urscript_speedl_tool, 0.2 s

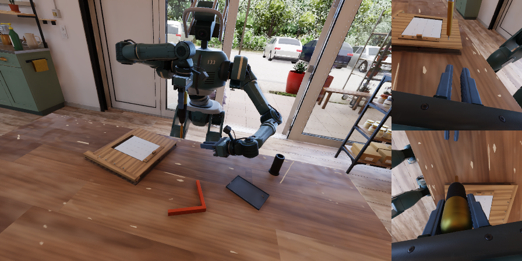R -32 291 704, 0 100 0, -24 0 -97, 36. L 79 465 662, -79 35 51, 57 9 82, 15. Base. Camera 563, 4 51 86, 100 -8 0

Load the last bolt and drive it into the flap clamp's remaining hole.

speedl(in_tool([-0.189, 0.088, 0.047, -0.02, 0.01, -0.04]), a=5) # right
rq_move(254) # right
speedl(in_tool([-0.111, -0.016, -0.178, -0.13, -0.93, 0.40]), a=5) # left
rq_move(221) # left
set_base([0.000, 0.000, 0.00])
